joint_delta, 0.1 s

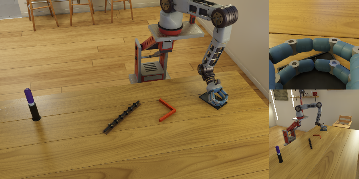R joints -21 76 117 13 -76 94, 778 159 23, 88 11 -46, 12 -99 -1, 0, tips 18 -7 129, 18 5 130, -18 8 131, -18 -8 130. Torso joints 531. Base. Camera 1802 -615 1125, -75 17 -64, 22 98 1

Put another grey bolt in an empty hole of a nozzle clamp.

R499497502501501500501t500504497i500493496m500491495r500508495 B500500500
